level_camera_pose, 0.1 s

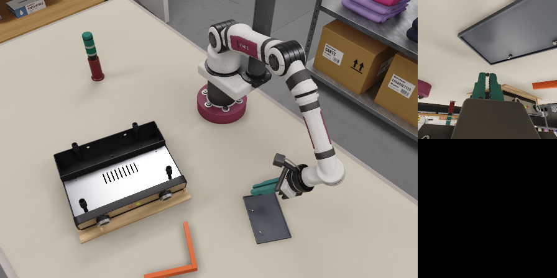R 143 916 599, -61 74 28, -42 0 -91, 6. Camera 970, 1 76 65, 100 -1 0
R536729400439574528458500409006

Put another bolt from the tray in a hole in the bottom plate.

R531728403451578539437500422000
